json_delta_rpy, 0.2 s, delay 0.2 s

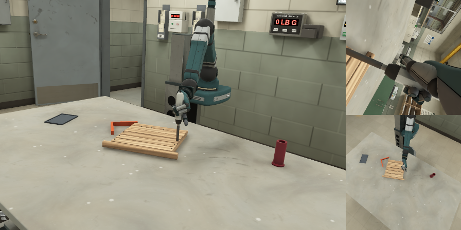R 282 -666 149, -28 -89 -35, 94 -33 10, 0, tips 65 96 79, 21 32 68, 4 34 59. Base. Camera 977 -1580 501, -57 77 -29, 79 60 6

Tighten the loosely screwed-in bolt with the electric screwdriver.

{}
